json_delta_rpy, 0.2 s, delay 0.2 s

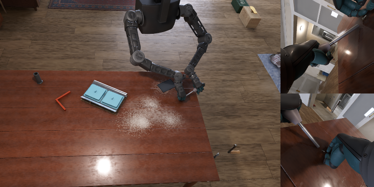R 598 27 -3, 0 1 -100, 100 7 0, 0, tips 17 36 106, 19 57 108, 6 43 74, -10 40 66. L 617 211 27, 54 40 -74, -84 26 -48, 0, tips 36 -63 103, 20 -35 72, 5 -34 71, -9 -31 65. Base. Camera 1389 -764 1419, -53 27 -80, 35 93 8

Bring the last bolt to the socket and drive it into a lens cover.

{"right": {"position": {"x": 0.3, "y": 0.9, "z": -1.4}, "thumb": {"thumb_x": 0.4, "thumb_y": 0.9, "thumb_z": 0.0}, "index": {"index_x": 0.5, "index_y": -1.2, "index_z": -0.4}}}
